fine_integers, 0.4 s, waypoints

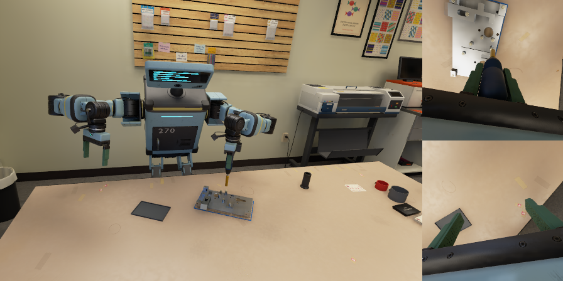R 454 -382 232, 12 -12 -98, -71 -70 0, 110. L 497 207 191, 0 -1 -100, -87 49 0, 34. Base. Camera 1467 -184 731, -89 27 -38, 26 96 7
45360,-38184,23153,28288,-11796,2509,11000,49689,20676,19051,15774,-27123,99,3370,0,0,0

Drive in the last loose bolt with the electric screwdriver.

45348,-38190,23156,28289,-11796,2512,11000,50074,20712,18885,15771,-27125,114,13,-2,2,4
